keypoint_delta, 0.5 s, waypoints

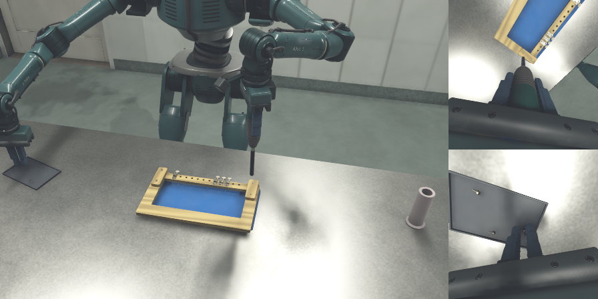R -628 810 1004, 0 100 0, -100 0 -3, 11. L 70 574 847, 0 100 0, -19 0 98, 35. Base. Camera 832, 0 61 80, 100 0 0

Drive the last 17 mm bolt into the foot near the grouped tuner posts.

R500506500499501500499501500 L500499500506499467493499535 B500500500
